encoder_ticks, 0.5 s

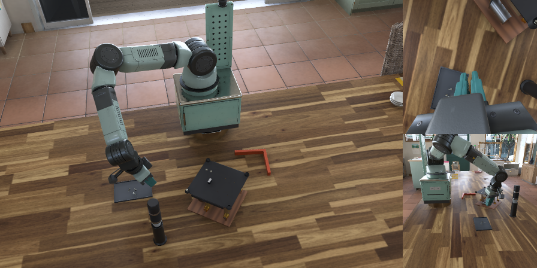R joints 77 72 58 97 -49 66 -117, 359 -281 106, -15 34 -93, 91 42 1, 10. Camera 1272 -223 1213, -71 11 -70, 18 98 -3
2924,2864,2709,3147,1490,2795,714,10

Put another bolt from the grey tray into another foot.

3024,2847,2651,3268,1206,2662,461,10
